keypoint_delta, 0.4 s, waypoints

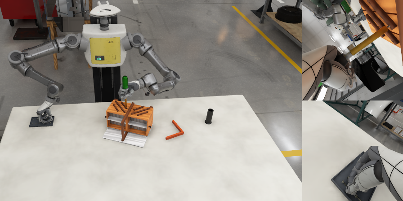R -627 1326 1472, 17 97 -15, -88 9 -46, 0, tips 19 44 123, 20 56 124, 7 47 74, -11 44 67. L -125 1051 1401, -30 6 -95, 95 -6 -31, 0, tips 22 -64 115, 22 -41 73, 6 -40 73, -10 -36 67. Base. Camera 1333, 3 60 80, 100 -5 0

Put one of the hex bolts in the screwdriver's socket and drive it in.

R500500500t500503499i500498499m500500500r500500499 L500501502500501499500501499t502492494i500493486m500491488r499489492 B500500500
